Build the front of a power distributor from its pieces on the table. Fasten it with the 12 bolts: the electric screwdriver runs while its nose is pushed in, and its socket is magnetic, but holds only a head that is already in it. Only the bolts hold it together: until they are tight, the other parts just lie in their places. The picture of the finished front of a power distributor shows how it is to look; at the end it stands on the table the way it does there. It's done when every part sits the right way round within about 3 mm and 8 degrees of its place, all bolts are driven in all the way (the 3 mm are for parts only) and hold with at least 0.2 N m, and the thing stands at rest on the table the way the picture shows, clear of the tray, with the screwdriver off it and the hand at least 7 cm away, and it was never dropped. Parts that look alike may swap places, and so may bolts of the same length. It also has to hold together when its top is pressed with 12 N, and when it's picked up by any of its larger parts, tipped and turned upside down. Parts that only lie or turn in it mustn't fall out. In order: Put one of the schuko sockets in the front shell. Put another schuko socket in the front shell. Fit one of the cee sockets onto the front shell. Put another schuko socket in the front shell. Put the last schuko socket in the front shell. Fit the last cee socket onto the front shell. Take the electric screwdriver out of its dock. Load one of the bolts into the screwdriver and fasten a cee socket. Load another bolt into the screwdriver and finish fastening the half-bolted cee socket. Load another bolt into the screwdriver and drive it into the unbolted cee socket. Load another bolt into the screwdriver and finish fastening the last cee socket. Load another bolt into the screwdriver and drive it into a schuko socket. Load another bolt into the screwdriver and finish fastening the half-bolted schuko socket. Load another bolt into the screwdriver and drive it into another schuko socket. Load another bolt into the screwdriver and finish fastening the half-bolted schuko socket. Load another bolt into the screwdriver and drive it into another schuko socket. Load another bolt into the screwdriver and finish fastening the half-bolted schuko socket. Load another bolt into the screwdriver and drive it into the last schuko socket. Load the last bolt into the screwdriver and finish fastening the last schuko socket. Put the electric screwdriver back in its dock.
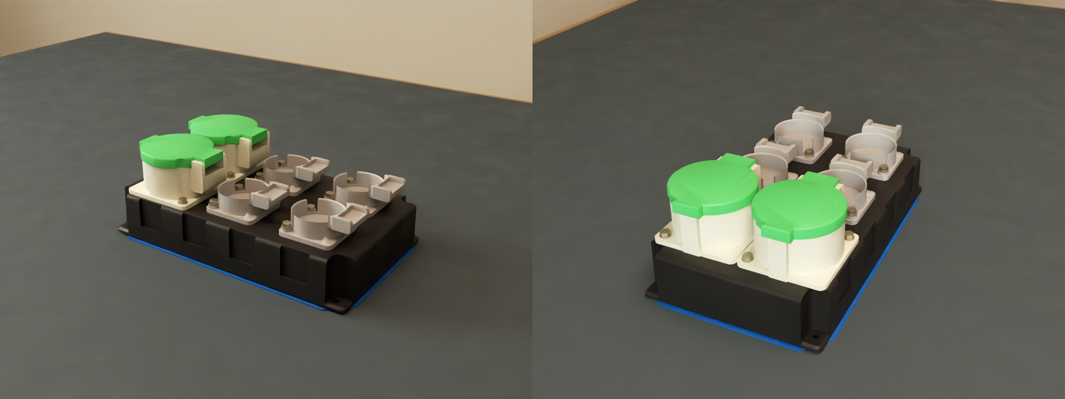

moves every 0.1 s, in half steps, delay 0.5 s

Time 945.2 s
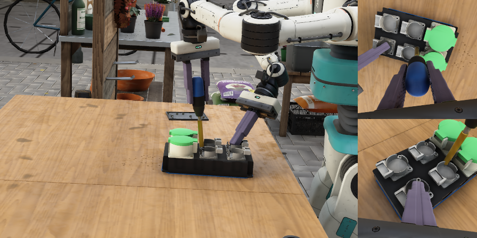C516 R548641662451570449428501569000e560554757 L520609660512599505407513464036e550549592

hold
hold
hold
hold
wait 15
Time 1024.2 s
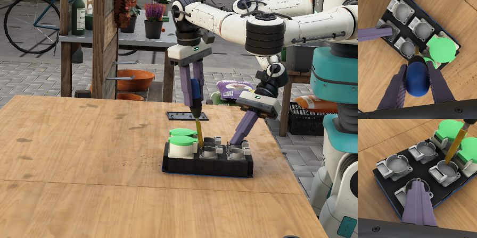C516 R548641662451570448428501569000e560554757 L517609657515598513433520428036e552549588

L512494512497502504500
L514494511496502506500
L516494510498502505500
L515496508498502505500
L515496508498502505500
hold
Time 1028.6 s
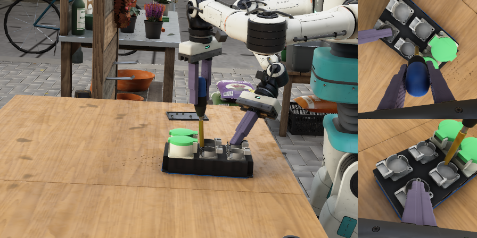C516 R548641662451570448428501569000e560554757 L521608659505600508431510428036e552548587

hold
hold
hold
hold
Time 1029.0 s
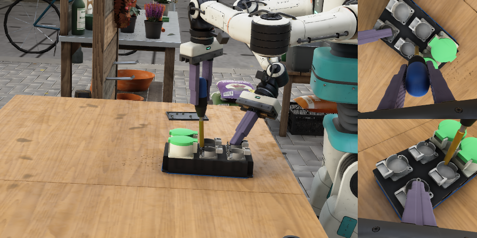C516 R548641662451570448428501569000e560554757 L521608658504599512432512428036e554549584

hold
hold
hold
hold
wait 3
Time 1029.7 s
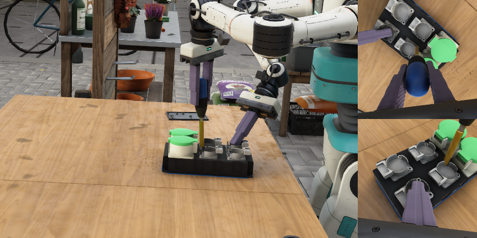C516 R548641662451570448428501569000e560554757 L521608657504599514431513429036e555549582

hold
hold
hold
hold
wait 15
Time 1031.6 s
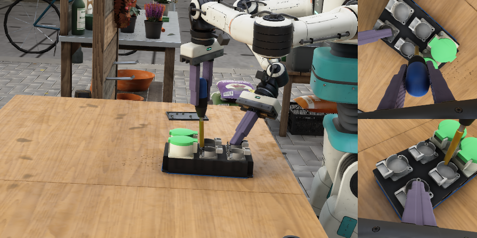C516 R548641662451570448428501569000e560554757 L521608657504599514431513429036e555549582

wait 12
L501496497
L499496494512498496500
L500496491516498496500
L501496488516498496500
L501496488516500496500
L500496487518500496500
R506536508 L502494486518498496500
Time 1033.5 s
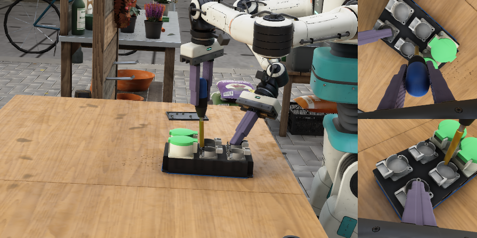C516 R548641662451570448428501569000e560554757 L521608657504599514431513429036e555549582

L502494486516498496500
L500494491513500496500
L496492493512500492500
L495494494511500490500
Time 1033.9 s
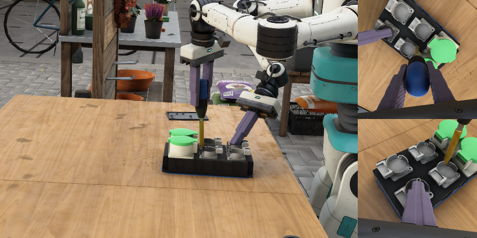C516 R548641662451570448428501569000e560554757 L521608656504598518431515429036e557550579

L495492494511500490500
L496492496508498489500
L495492498
L493492499505500488500
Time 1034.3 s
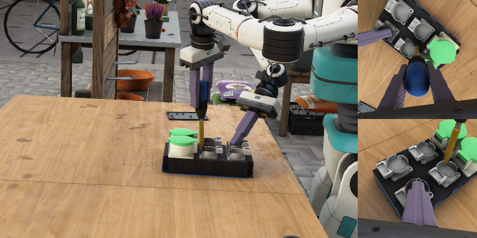C516 R548641662451570448428501569000e560554757 L521609654504597523432519430036e560550576

L491492500505502488500
L491492500505502488500
L491492500505500488500
L491492500505500487500
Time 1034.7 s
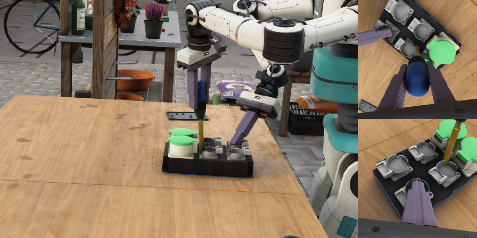C516 R548641662451570448428501569000e560554757 L520609653507597525432523430036e560551576

L491492500505500487500e491492509
L491492500
L495492503504500489500
L496492504502500490500
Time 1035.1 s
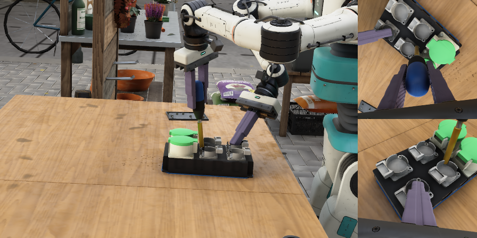C516 R548641662451570448428501569000e560554757 L519609653510597524433524430036e558551578

L494492505502500490500
L494492505502502490500
L493492508499502489500
L493492508499500489500
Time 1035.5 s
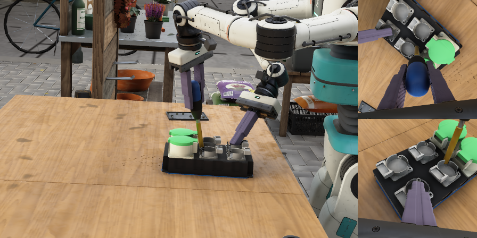C516 R548641662451570448428501569000e560554757 L517609654514596523434527430036e556550580

L494492505500500491500
L495492507500500491500
L493492508499502489500
L494492510497502490500
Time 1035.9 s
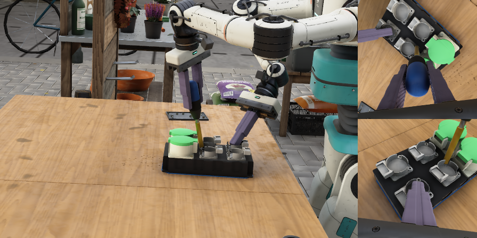C516 R548641662451570448428501569000e560554757 L516610654517596522434527430036e555550583

L495492509498500492500
L498492510497500495500
L502492508499500498500
L506492508500502500500
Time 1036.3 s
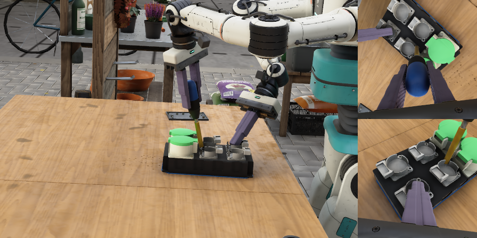C516 R548641662451570448428501569000e560554757 L516610655519596519435527429036e553550586

L508492507501502502500
L511494508499500503500
L511494508499500503500
L511494508500500504500
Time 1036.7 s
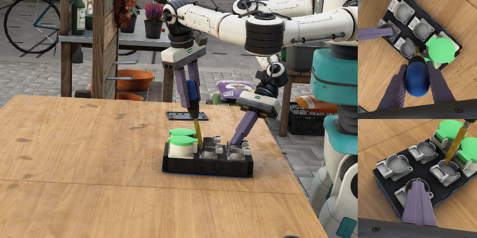C516 R548641662451570448428501569000e560554757 L515610656520597516435526429036e551549589

L512496507500500504500
L513496509500502504500
L514496511498502505500
L513496509500502504500
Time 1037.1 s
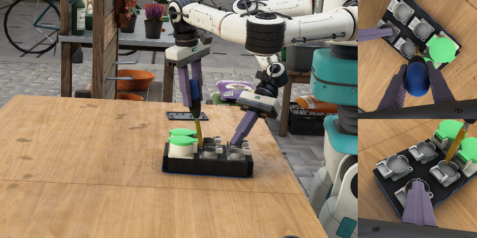C516 R548641662451570448428501569000e560554757 L517609657516598514433521429036e552549588

L510496502505500502500
L507496496509500500500
L505498493511500499500
L504498489514498497500
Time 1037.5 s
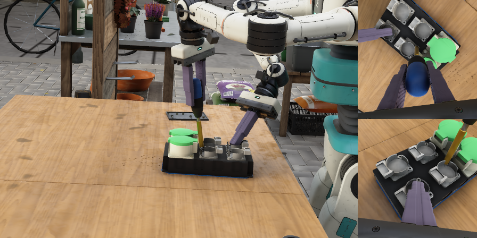C516 R548641662451570448428501569000e560554757 L518609657511599513433517428036e552548586

L504496489516498496500
L503496492513500496500
L503494492513500498500
L505494491513500498500
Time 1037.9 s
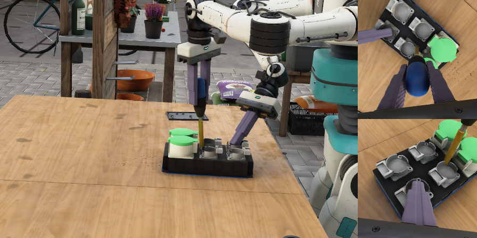C516 R548641662451570448428501569000e560554757 L520608657506599512431513428036e554548584

L505494491513498498500
L504494494512498496500
L501494497509500496500
L498492501505502493500
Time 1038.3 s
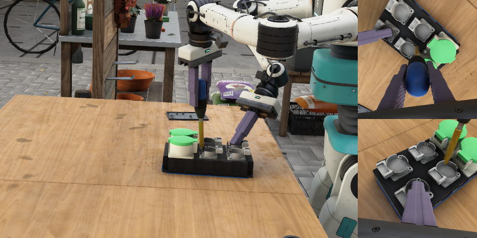C516 R548641662451570448428501569000e560554757 L521608655506598519432518429036e557549579

L496492502505502491500
L494494501505500491500
L494494501506500490500
L495494503504500489500
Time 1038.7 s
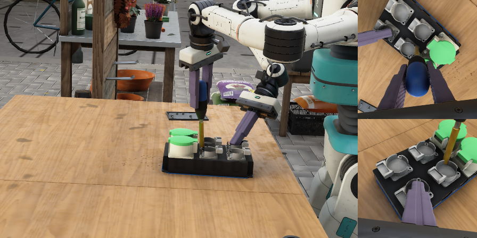C516 R548641662451570448428501569000e560554757 L521609653505597525432521429036e561550575

L495494503504500489500
L496492504505502491500
L496492504505502491500
L494494505502500490500
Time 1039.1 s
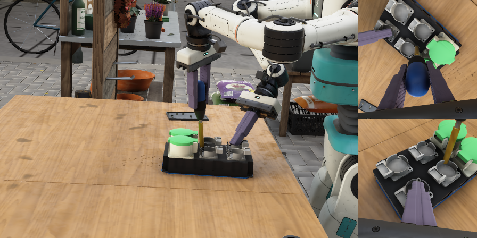C516 R548641662451570448428501569000e560554757 L520609653507596525433523430036e560550576

L493500504500500491500
L496502504501500493500
L496502504501500493500
L496504504501500493500
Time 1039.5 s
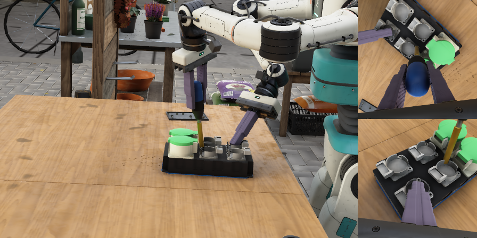C516 R548641662451570448428501569000e560554757 L519609653511596525433526430036e558550578

L496504504501502493500
L496504504501500493500
L496502504499500494500
L496502506499500494500
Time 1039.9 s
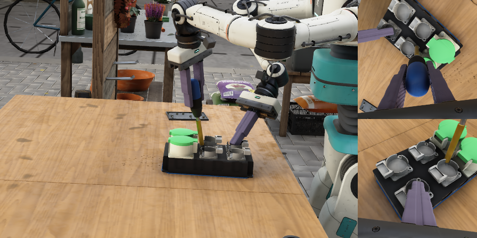C516 R548641662451570448428501569000e560554757 L517608654515596524434528430036e556550581

L496502506499500494500
L498502505499500494500
L498502505499502494500
L498502505499500494500
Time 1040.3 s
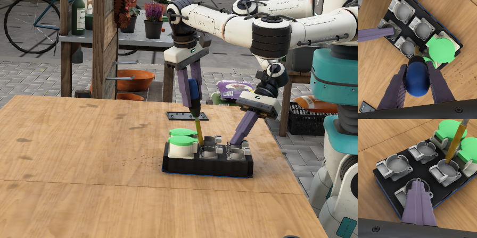C516 R548641662451570448428501569000e560554757 L516608654518596522435529430036e554550584

L498504505497500495500
L501504506
L507504505500500500500
L511502504500500504500
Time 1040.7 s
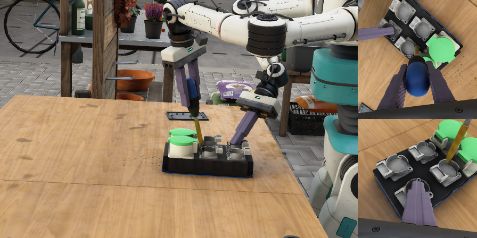C516 R548641662451570448428501569000e560554757 L515608656521596519435528429036e552549587

L513502503500500504500
L508502503501500502500
hold
hold
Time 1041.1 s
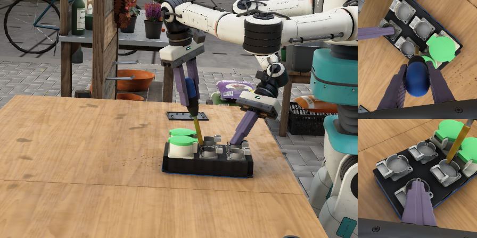C516 R548641662451570448428501569000e560554757 L515608657522596516435527429036e550549590

hold
hold
hold
hold
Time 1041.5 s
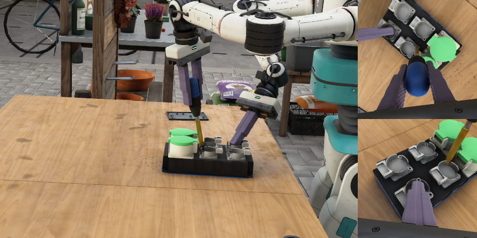C516 R548641662451570448428501569000e560554757 L517608657517598514433522429036e551549589

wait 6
L503502501
L506500504501500502500
L511500504500500504500
L511500504500500504500
L511502504500500504500e505492491
L511500504500500504500
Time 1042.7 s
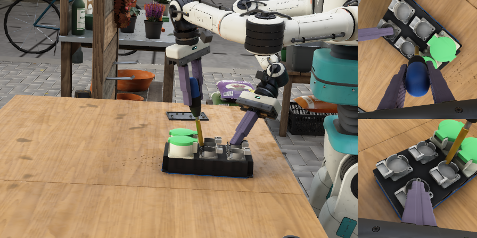C516 R548641662451570448428501569000e560554757 L517608657517598514433522429036e551549589

L510500502502500504500
L505502497506498499500
L503500492510498497500
L502500490511500499500
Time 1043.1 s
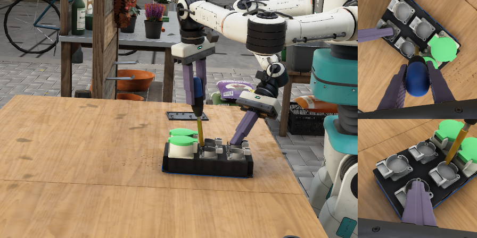C516 R548641662451570448428501569000e560554757 L519608658511599512432517429036e552548587

L503500492511500499500
L502500490511498499500
L502500490510498497500
L502498490511500499500
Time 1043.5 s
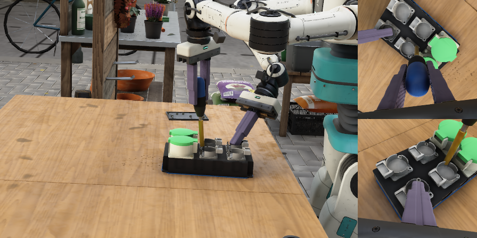C516 R548641662451570448428501569000e560554757 L520608658507599513432514428036e553547585

L503498492511500499500
L502498490511500499500
L501498493510500497500
L496498497506500495500
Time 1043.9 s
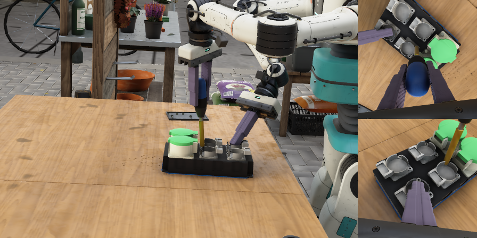C516 R548641662451570448428501569000e560554757 L521608655506598519432518429036e557548580

L494498501503500492500
L494498501503500492500
L494500501505500491500
L494500501
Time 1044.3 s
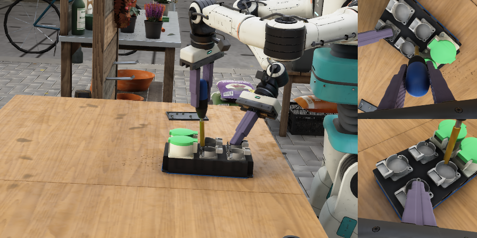C516 R548641662451570448428501569000e560554757 L521608653504597525432521430036e560549575

L493500504503502492500
L493500504503502492500
L493500504503500492500
L495500503501500493500
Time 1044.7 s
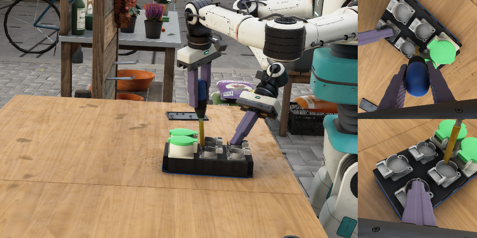C516 R548641662451570448428501569000e560554757 L520608653508596526433524430036e560549575

L496498504501502493500
L494500505501502493500
L494500505501500493500
L496500504501500493500
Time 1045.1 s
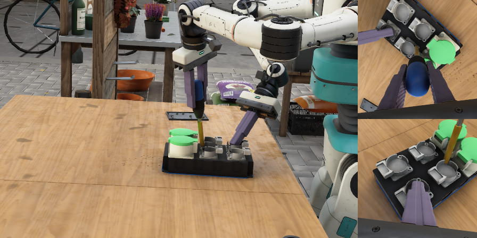C516 R548641662451570448428501569000e560554757 L519608653512596526433527430036e559550577

L496500504501500493500
L494500505500500491500
L494500505498500492500
L496500506499502494500
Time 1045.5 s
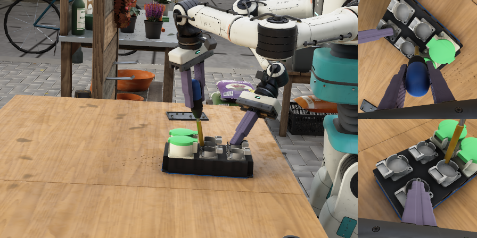C516 R548641662451570448428501569000e560554757 L517608653515596524434528430036e557550580

L496500506499502494500
L496500506499500494500
L496500506499500494500
L496500506497500495500
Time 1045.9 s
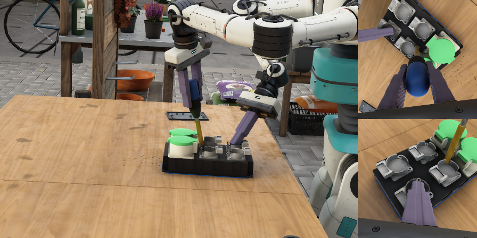C516 R548641662451570448428501569000e560554757 L516609654518596522435529430036e555550583

L497498508497502495500
L496500506497500495500
L498500505498500496500
L504500504500500500500
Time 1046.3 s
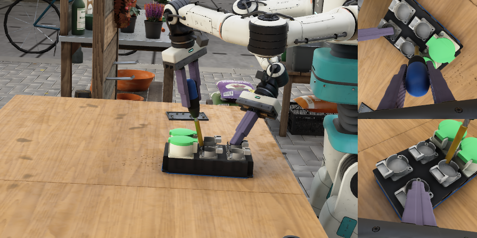C516 R548641662451570448428501569000e560554757 L515609655520596520435528430036e553549586

L509500505499500503500
L511498504500500504500
L509498505500500504500
L509498505500500504500
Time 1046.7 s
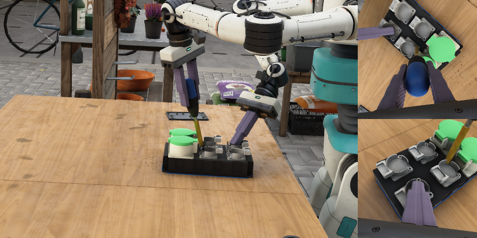C516 R548641662451570448428501569000e560554757 L515609657522596516435527429036e551549590

L509498505500500504500
L509498505500500504500
L509500505500500504500
L511500504500500504500
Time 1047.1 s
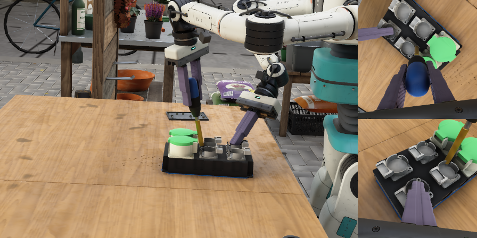C516 R548641662451570448428501569000e560554757 L517608657517597514433522429036e551548589

L508500503501500502500
L504500503
L501500502503500496500
hold
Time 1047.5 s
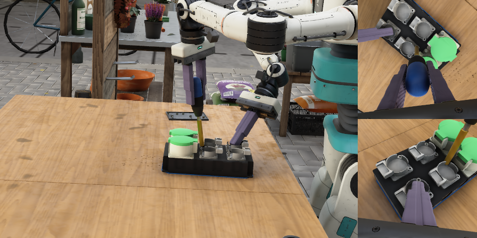C516 R548641662451570448428501569000e560554757 L519608658511599512432517428036e552548587

hold
hold
hold
hold
hold
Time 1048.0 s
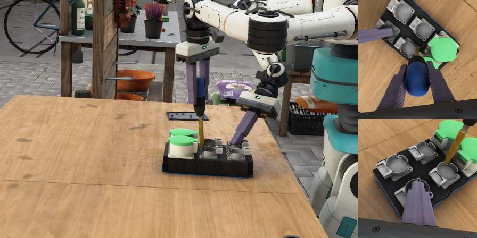C516 R548641662451570448428501569000e560554757 L520608658508599511432513428036e552547586

hold
hold
hold
hold
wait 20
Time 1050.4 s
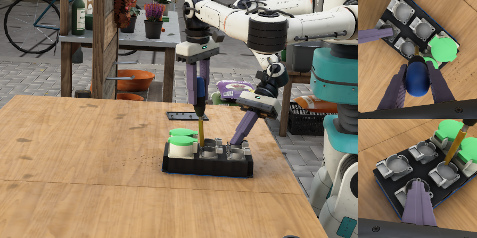C516 R548641662451570448428501569000e560554757 L520608658508599511432513428036e552547586

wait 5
L502500499506500499500
L504500496509500500500
L504500494509498500500
L502502495508498498500
hold
hold
hold
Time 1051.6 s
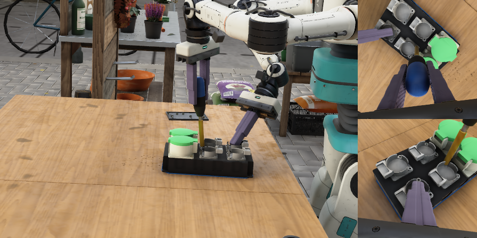C516 R548641662451570448428501569000e560554757 L520608658507599512432514428036e553548585

hold
hold
hold
hold
